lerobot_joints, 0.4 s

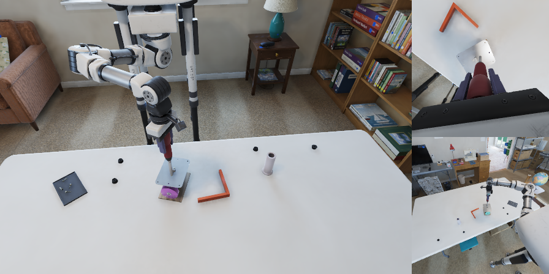R joints 48 107 -87 101 -72 90 -6, 738 39 261, 0 1 -100, 86 -50 0, 37. Torso joints 648. Base. Camera 1331 127 851, -72 6 -69, 9 100 -1
{"j1.pos": 47.9, "j2.pos": 107.1, "j3.pos": -86.9, "j4.pos": 101.0, "j5.pos": -72.4, "j6.pos": 89.5, "j7.pos": -6.4, "grip.pos": 33, "t1.pos": 648.0, "forward.pos": 0.0, "left.pos": 0.0, "turn_left.pos": 0.0}

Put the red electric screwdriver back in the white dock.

{"j1.pos": 48.0, "j2.pos": 107.5, "j3.pos": -86.4, "j4.pos": 100.8, "j5.pos": -71.9, "j6.pos": 89.9, "j7.pos": -6.5, "grip.pos": 0, "t1.pos": 648.4, "forward.pos": -0.1, "left.pos": 0.2, "turn_left.pos": 0.0}
